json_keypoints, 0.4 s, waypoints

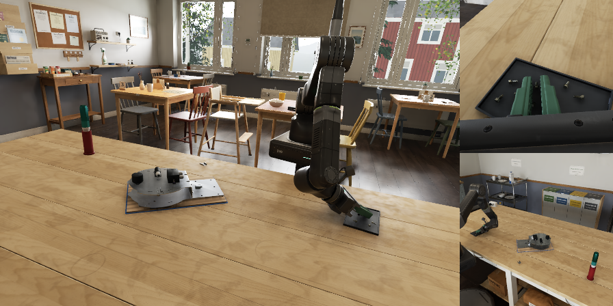R 426 340 778, -49 73 -48, 83 56 0, 10. Base. Camera 1309 374 1227, -80 -50 -34, -55 84 5
{"arm": {"points": [485.5, 252.7, 835.0, 413.8, 331.3, 777.6, 438.9, 348.4, 777.5]}, "base": [0.0, 0.0, 0.000]}

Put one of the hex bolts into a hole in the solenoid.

{"arm": {"points": [485.0, 252.4, 835.6, 414.9, 331.9, 777.7, 437.5, 347.2, 777.7]}}
